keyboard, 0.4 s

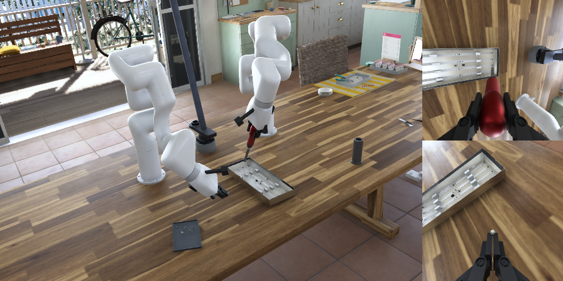R -35 852 1217, 62 76 20, -2 27 -96, 2. L 115 688 1399, -21 92 34, -45 -40 80, 35. Camera 920, -4 46 89, 100 8 0

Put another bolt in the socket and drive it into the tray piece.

R> d12 f7 w17 k12 q15 l8 x2 L> x35
